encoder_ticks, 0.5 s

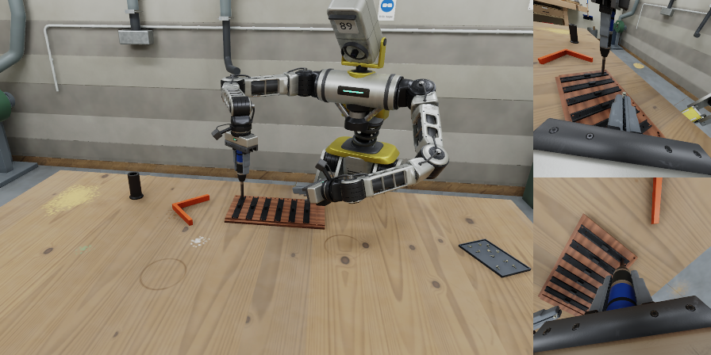R joints 89 43 -89 87 -91 91 59, 502 -225 126, -1 0 -100, -26 -97 0, 31. L joints 57 22 -66 63 -49 68 -88, 482 -27 90, -25 -92 -32, -97 26 1, 2. Torso joints 343. Base. Camera 1491 454 623, -79 -46 -40, -51 86 1
3060,2535,1036,3034,1017,3080,2719,31,2701,2300,1295,2769,1491,2826,1051,2,343,0,0,2048

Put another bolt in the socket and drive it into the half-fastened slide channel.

3073,2440,1013,2923,1025,3151,2702,22,2701,2299,1295,2767,1491,2827,1051,0,343,0,0,2048
